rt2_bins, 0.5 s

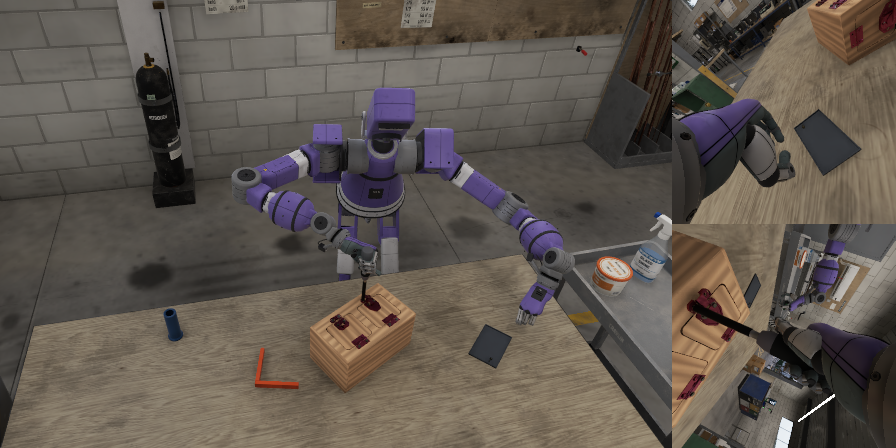R 555 -59 304, 92 21 -33, -24 97 -7, 0, tips 65 96 78, 21 30 72, 6 27 61, -11 24 56. L 552 438 130, 0 1 -100, -76 65 1, 7, tips 17 -31 106, 18 -63 108, 6 -43 74, -10 -40 66. Base. Camera 1588 -211 1386, -76 3 -64, 1 100 3

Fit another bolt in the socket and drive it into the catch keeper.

0 127 127 128 128 128 128 255 128 128 128 128 128 128 128 128 128 128 128 128 128 128 128 128 128 128 235 128 128 128 128 128 128 128 128 128 128 128 128 128 128 128
